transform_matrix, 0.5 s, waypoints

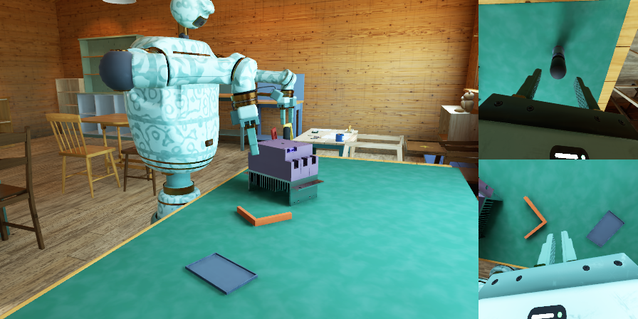R 452 -289 252, 15 7 -99, 43 -90 0, 14. L 289 549 220, 2 -1 -100, 25 97 0, 62. Base. Camera 800 -1144 445, -41 88 -23, 91 41 -1
right matrix: 0.890 0.428 0.154 0.452 0.422 -0.904 0.075 -0.289 0.171 -0.001 -0.985 0.252; gripper: 0.014
left matrix: -0.968 0.251 0.016 0.289 0.250 0.968 -0.006 0.549 -0.017 -0.002 -1.000 0.220; gripper: 0.062
base: 0.000 0.000 0.000

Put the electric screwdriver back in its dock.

done
